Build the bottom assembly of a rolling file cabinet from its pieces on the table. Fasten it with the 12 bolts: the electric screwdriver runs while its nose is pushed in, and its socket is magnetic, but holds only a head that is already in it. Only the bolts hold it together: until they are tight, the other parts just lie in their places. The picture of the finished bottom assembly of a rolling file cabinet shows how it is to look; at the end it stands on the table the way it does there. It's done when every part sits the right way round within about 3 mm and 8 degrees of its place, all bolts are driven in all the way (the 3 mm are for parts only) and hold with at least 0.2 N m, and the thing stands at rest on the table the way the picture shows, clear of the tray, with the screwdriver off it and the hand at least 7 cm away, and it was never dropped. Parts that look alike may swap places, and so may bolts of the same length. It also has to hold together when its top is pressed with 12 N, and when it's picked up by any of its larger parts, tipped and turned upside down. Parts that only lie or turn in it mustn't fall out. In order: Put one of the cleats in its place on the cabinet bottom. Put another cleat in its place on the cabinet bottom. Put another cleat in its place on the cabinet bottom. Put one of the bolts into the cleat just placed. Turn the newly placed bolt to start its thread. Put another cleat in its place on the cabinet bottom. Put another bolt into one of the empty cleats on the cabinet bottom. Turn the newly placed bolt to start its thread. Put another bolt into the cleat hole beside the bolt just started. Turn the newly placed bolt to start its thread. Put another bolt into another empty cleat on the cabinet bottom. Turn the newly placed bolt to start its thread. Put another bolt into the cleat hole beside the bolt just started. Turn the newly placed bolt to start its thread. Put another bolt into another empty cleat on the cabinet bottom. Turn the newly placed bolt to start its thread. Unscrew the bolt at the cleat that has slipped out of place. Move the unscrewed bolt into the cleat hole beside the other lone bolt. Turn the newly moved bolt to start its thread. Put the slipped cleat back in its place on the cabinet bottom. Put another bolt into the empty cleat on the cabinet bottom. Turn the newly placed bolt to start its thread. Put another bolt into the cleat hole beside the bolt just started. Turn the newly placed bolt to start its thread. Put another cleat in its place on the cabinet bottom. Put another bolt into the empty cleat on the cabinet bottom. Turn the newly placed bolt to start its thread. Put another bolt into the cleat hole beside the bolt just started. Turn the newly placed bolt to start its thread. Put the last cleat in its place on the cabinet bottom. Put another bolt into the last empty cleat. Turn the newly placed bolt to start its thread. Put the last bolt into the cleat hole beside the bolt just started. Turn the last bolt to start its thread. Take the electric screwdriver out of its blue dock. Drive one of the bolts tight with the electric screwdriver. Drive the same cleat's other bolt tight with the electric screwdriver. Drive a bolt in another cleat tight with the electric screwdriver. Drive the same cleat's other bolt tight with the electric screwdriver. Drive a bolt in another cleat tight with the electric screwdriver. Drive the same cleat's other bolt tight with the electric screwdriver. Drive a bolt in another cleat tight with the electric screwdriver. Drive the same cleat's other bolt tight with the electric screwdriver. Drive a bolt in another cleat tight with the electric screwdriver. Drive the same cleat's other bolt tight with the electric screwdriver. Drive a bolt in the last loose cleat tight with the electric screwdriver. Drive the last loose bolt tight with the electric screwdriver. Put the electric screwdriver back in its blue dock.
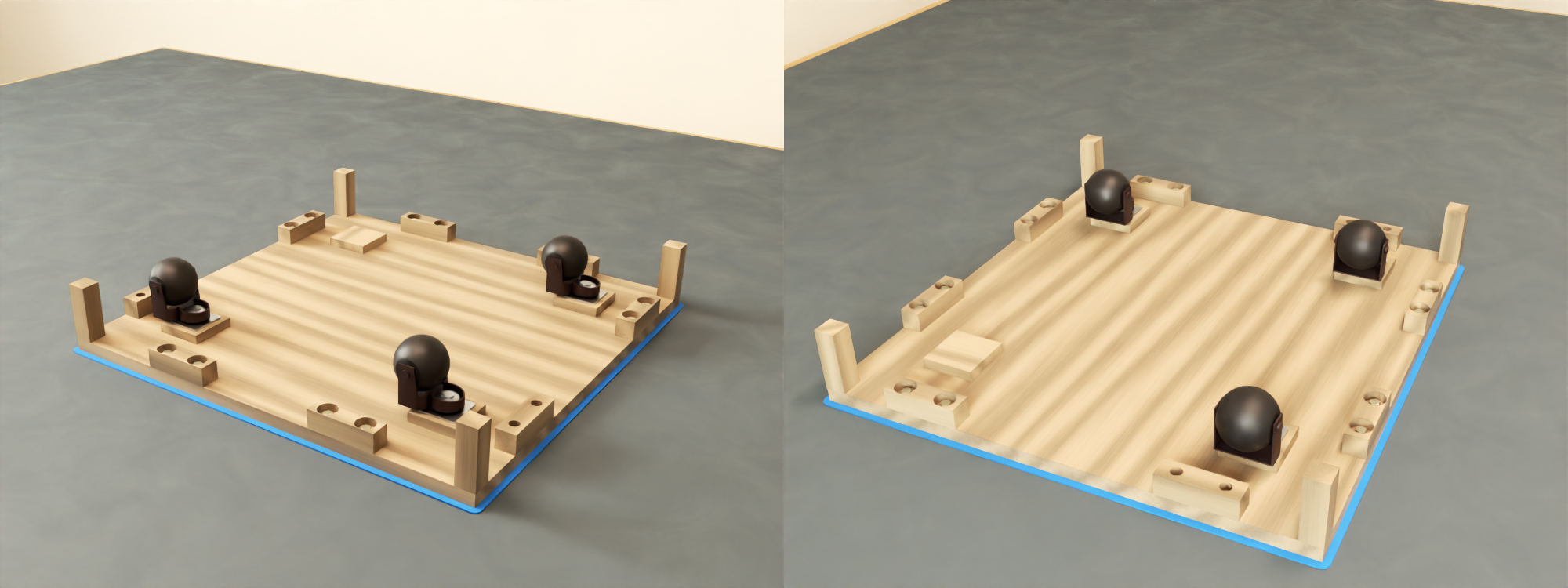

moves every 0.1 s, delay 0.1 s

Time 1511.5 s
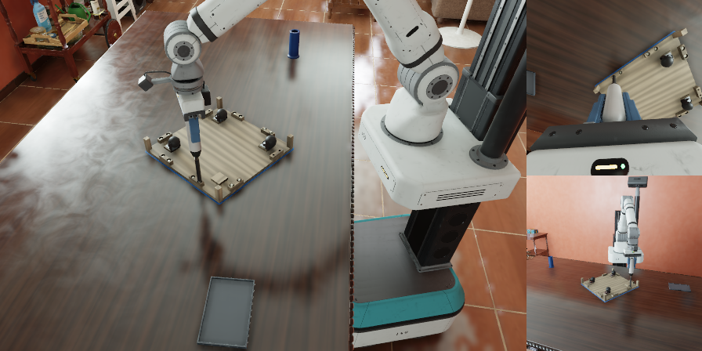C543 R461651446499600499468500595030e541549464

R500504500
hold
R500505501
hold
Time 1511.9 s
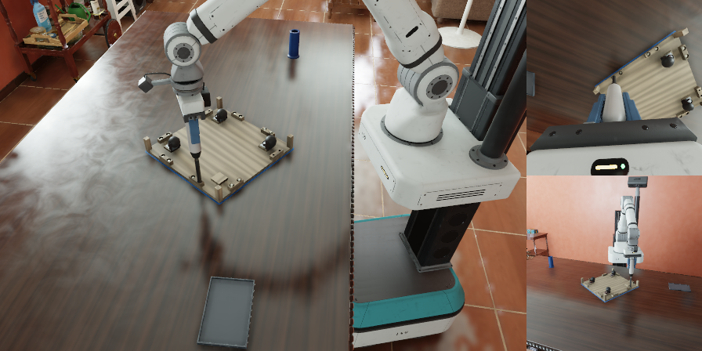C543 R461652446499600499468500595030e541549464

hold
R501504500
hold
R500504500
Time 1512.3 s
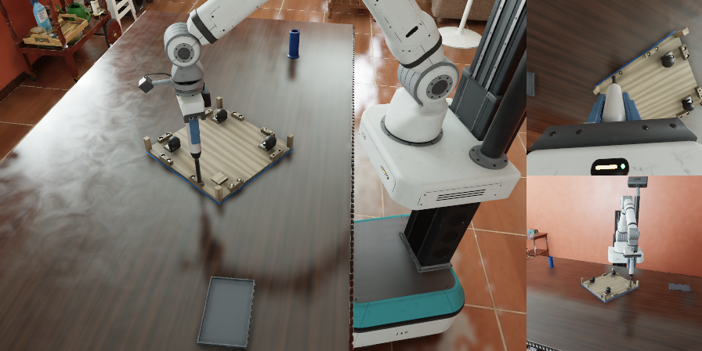C543 R461652446499600499468500595030e541549464

R500504501
hold
R500504500
R500505500
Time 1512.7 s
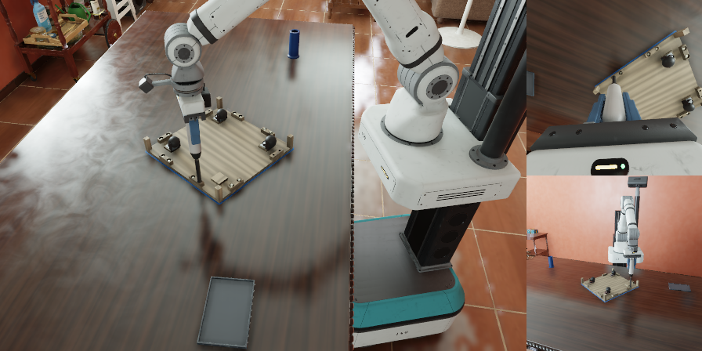C543 R461652446499600499468501595030e541549464

hold
hold
hold
hold
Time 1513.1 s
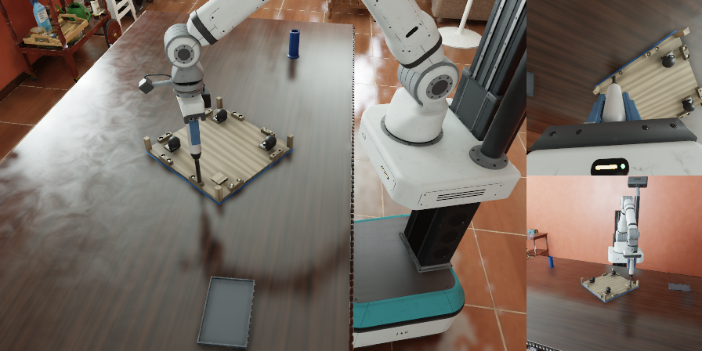C543 R461653446499600499468501595030e540549464

hold
R500505501
hold
hold
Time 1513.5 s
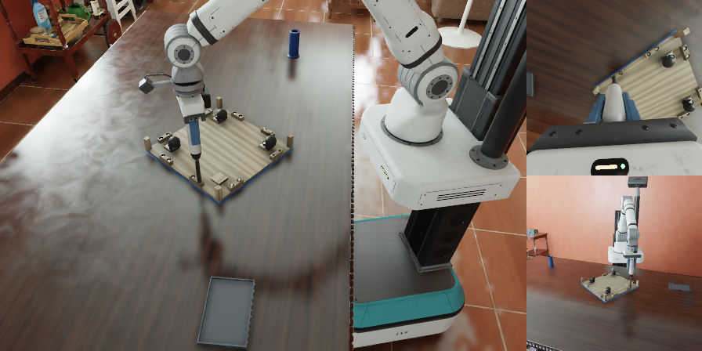C543 R461653446499600499468501595030e540549464

hold
hold
R500505500
hold
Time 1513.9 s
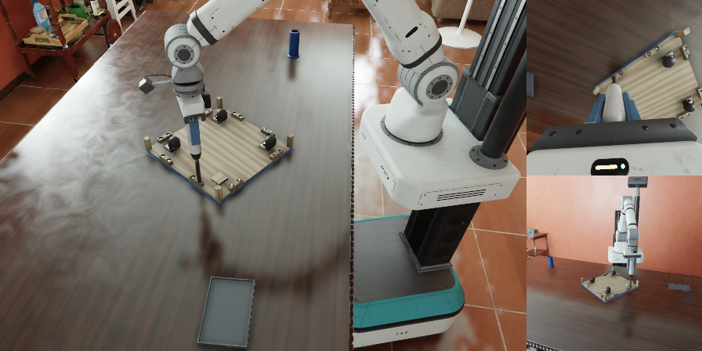C543 R461653446499600499468501595030e540549464

hold
hold
hold
hold
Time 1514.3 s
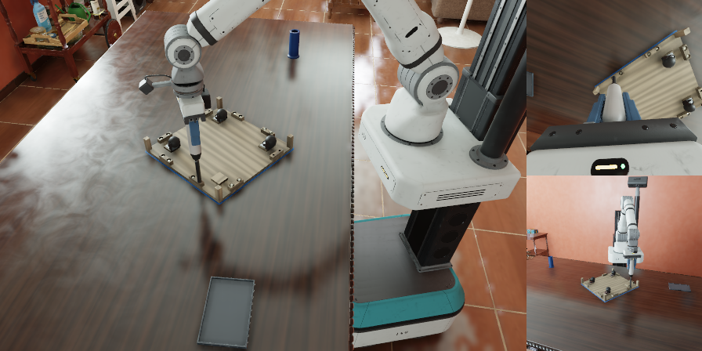C543 R461653446499600499468501595030e540549464

hold
hold
R501505500
hold
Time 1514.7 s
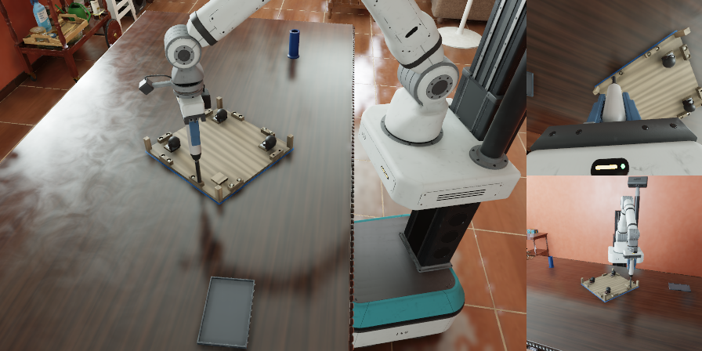C543 R461653446499600499468501595030e540549464

hold
hold
hold
hold
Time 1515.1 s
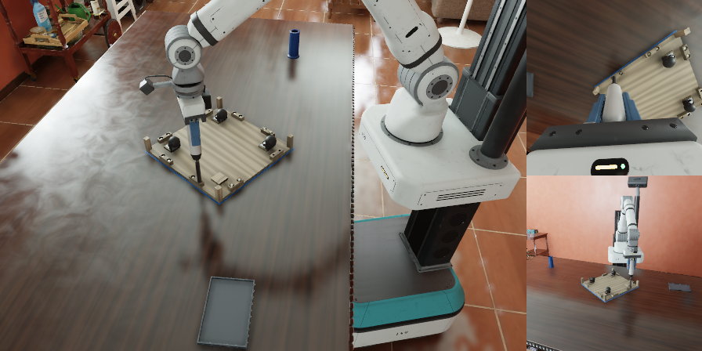C543 R461653446499600499468500595030e540549464

R500505501
hold
hold
hold
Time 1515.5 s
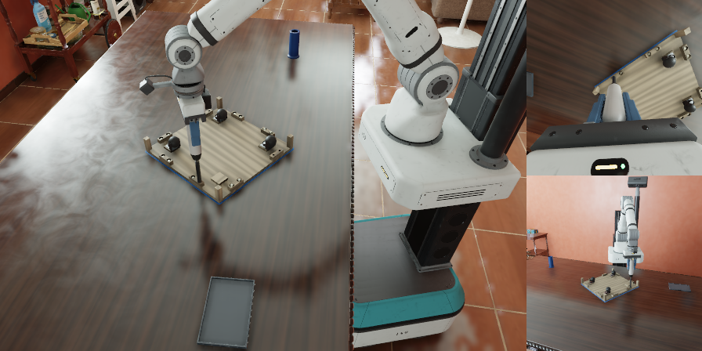C543 R461654446499600499468501595030e540549464

hold
hold
hold
R500505500
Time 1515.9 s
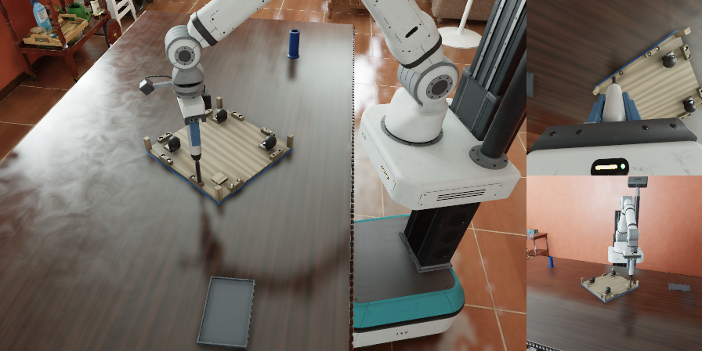C543 R461654446499600499468501595030e540549464

hold
hold
hold
hold
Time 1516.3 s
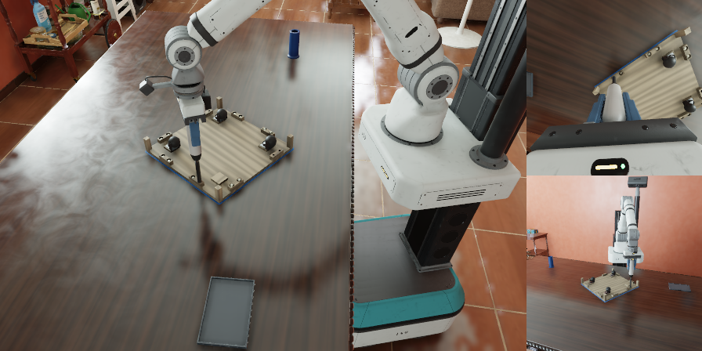C543 R461654446499600499468501595030e540549464

hold
hold
hold
hold
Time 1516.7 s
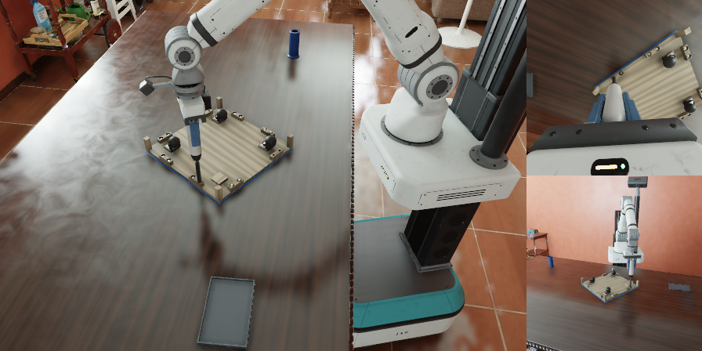C543 R461654446499600499468500595030e540549464

R500505501
hold
hold
hold
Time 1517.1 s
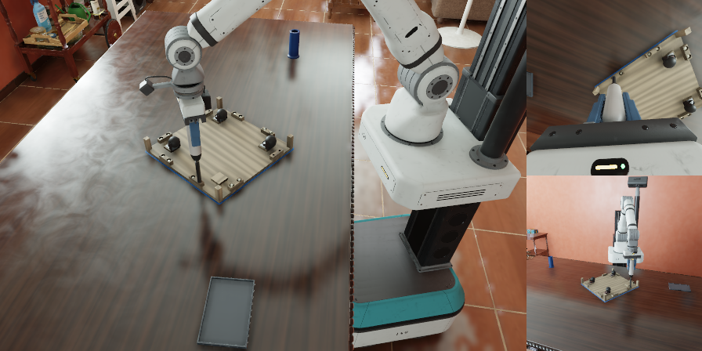C543 R461654446499600499468501595030e540549464

hold
hold
hold
hold
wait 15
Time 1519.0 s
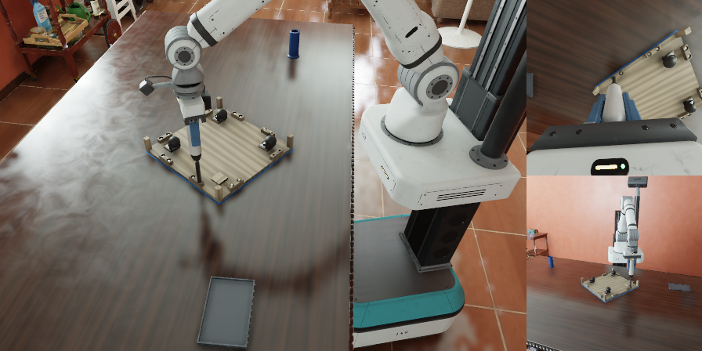C543 R461654446499600499468501595030e540549464

hold
hold
hold
hold
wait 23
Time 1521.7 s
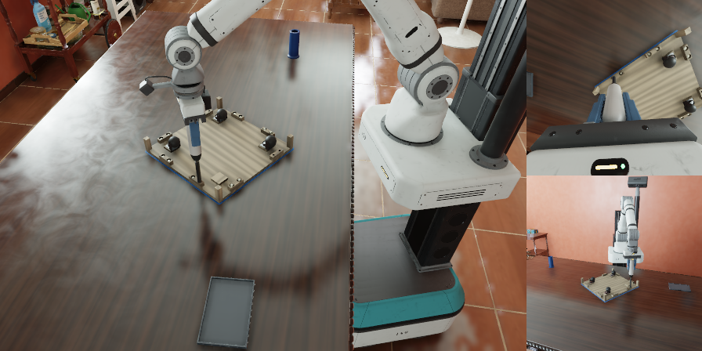C543 R461654446499600499468501595030e540549464

hold
hold
hold
hold
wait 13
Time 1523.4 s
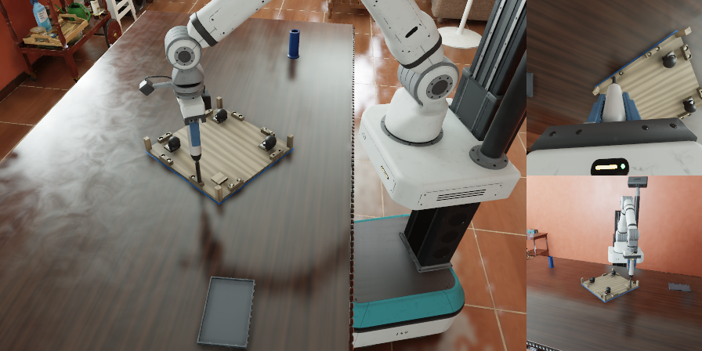C543 R461654446499600499468501595030e540549464

hold
hold
hold
hold
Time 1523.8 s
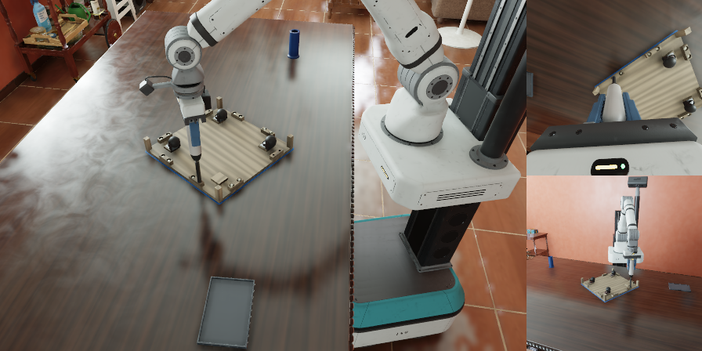C543 R461654446499600499468501595030e540549464

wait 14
R500504500
R500499500
R500493500
R500488500
R501483500
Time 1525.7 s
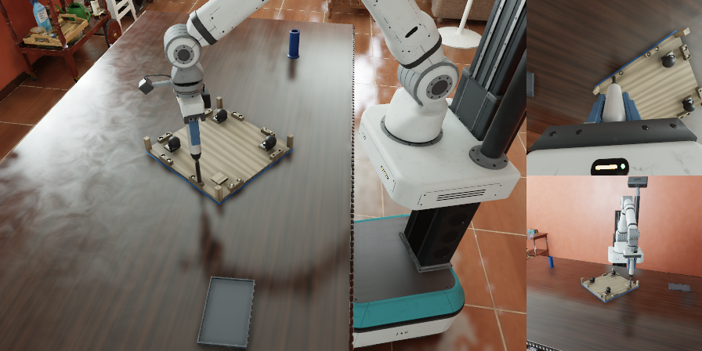C543 R461653446499600499468501595030e541549464

R509484499500504500500
R517490497500508500500
R525494495500511500500
R529495495500514499500
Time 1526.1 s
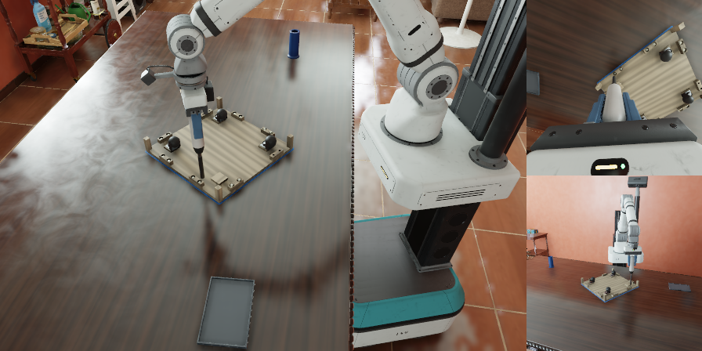C543 R464648445499600499474500596030e545546464

R530497495500514499500
R527498496500512500500
R523500496500510500500
R519502497500508500500
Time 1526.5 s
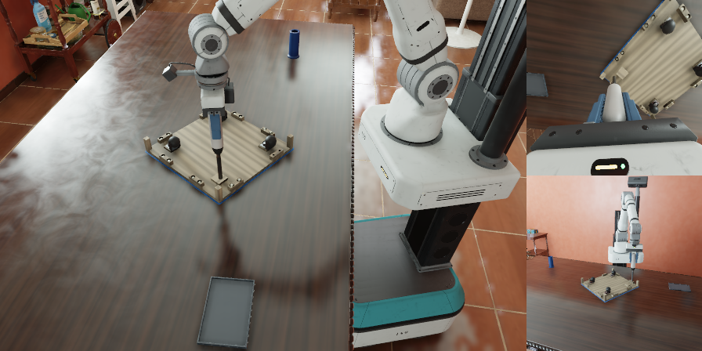C543 R478647443499600500495500600030e555539464

R512505498500506500500
R506505500
R502503500
R500501500
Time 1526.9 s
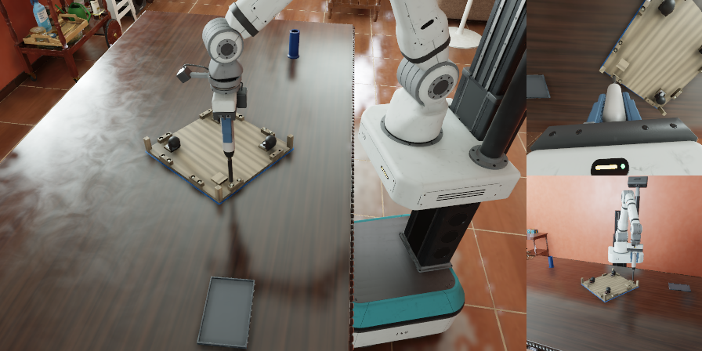C543 R482649442499600500502500600030e557539464

hold
hold
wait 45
R500501500
R501503499
